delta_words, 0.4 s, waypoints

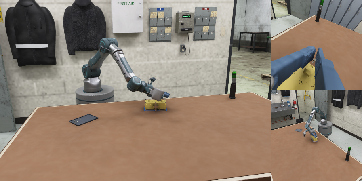R 201 453 1414, 88 40 26, 30 -2 -95, 6. Base. Camera 550, -1 28 96, 100 2 0

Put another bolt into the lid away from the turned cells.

R left 1 down 10 near 2 close 6 B500500500
